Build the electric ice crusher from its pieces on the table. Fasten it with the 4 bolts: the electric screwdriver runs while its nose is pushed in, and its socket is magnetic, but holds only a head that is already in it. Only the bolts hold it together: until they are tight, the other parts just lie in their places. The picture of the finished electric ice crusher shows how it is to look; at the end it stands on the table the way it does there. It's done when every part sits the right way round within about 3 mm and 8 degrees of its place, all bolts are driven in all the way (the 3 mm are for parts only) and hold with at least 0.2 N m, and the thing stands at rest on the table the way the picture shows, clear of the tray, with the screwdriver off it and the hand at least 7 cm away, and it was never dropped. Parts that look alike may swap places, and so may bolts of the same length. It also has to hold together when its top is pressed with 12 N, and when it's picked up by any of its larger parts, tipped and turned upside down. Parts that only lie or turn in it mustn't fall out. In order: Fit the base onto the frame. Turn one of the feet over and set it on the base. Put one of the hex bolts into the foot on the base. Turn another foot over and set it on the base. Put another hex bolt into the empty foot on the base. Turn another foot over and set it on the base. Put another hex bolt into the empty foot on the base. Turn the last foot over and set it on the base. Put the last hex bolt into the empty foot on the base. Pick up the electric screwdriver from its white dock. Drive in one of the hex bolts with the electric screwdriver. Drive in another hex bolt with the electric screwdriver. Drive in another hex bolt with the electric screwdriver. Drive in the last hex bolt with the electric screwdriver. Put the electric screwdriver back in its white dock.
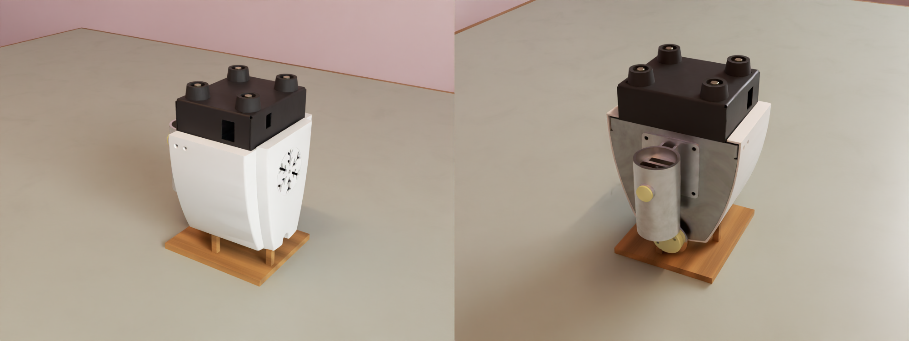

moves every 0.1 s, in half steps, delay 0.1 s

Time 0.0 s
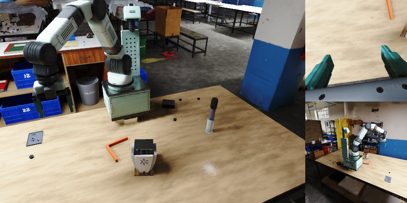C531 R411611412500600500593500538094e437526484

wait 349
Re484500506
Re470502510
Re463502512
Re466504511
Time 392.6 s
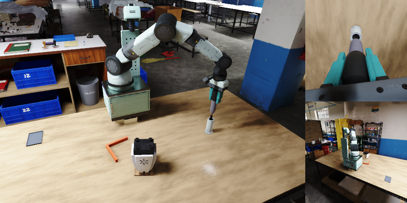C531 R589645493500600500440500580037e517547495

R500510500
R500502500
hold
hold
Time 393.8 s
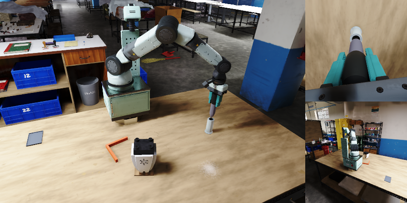C531 R589650493500600500440500580037e519549494

R502508501
R500510500
R499510502
R499510502
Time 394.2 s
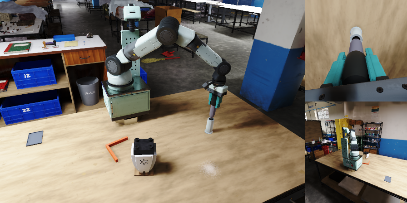C531 R589652493500600500440500580037e520551494

R500510500
R500510500
R500508500
R500508500
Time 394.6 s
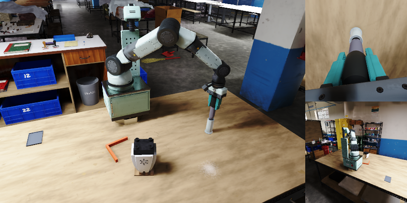C531 R589655493500600500440500580037e521552494

R500508500
R500506500
R500502500
R500502500
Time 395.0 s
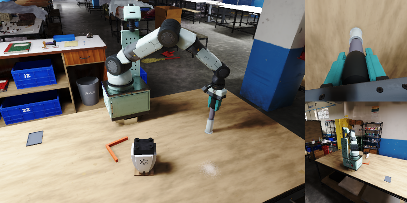C531 R589657493500600500440500580037e521553494

R500502500
hold
R500500500
R500502500
R500504500
R500498500
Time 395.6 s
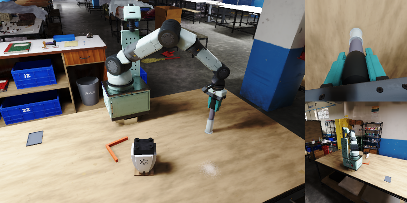C531 R589657493500600500440500580037e521553494

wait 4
R500498500500500500529
R500500500
hold
hold
hold
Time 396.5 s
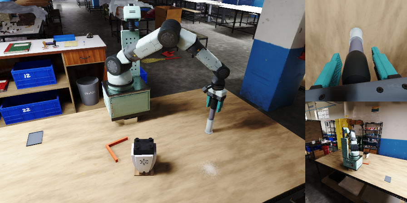C531 R589657493500600500440500580066e521553494

R500496500
R500488500
R500470500
R500452500
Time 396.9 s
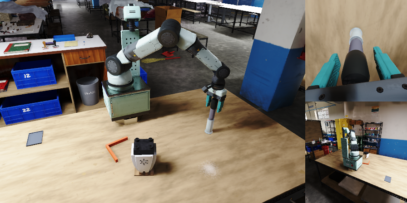C531 R589656493500600500439500580066e521553494

R500438500
R501430498
R501430498
R500444500
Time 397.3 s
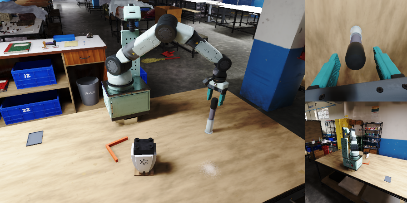C531 R589644493500600500440500580066e517547495

R499460502
R500472500
R500484500
R500492500
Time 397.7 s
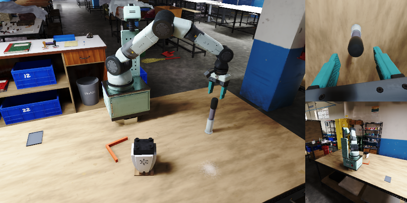C531 R589635493500600500440500580066e514543496

hold
R500498500
hold
hold
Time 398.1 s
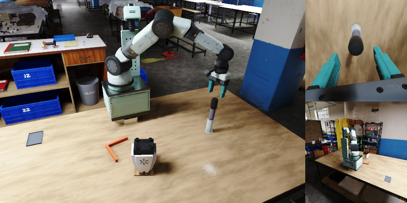C531 R589634493500600500440500580066e514543496

hold
hold
hold
hold
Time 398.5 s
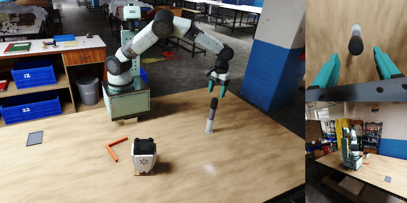C531 R589634493500600500439500580066e514543496

hold
hold
hold
hold
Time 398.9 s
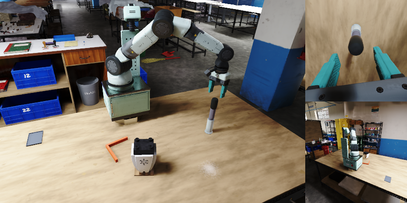C531 R589634493500600500439500580066e514543496

done
